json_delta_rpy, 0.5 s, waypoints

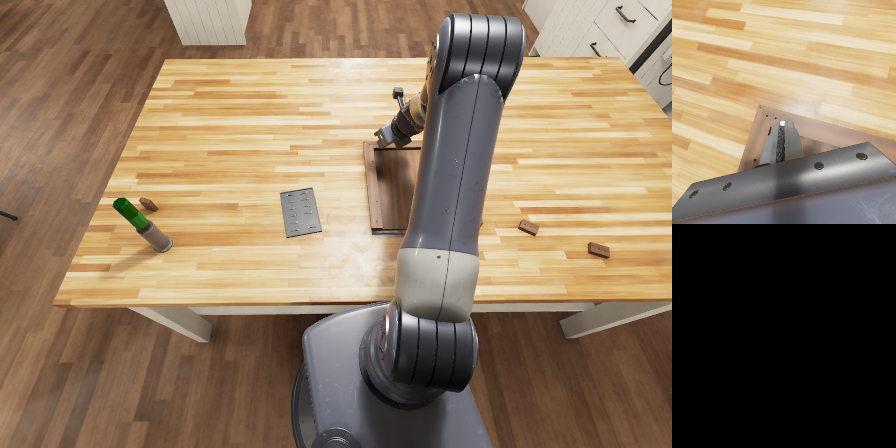R 647 -147 812, 49 16 -86, 33 -94 2, 6. Base. Camera 8 138 1480, 50 -11 -86, -22 -98 0

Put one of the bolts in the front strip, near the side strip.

{"arm": {"position": {"x": -0.2, "y": 1.4, "z": -1.8}, "grip": 0.00}}
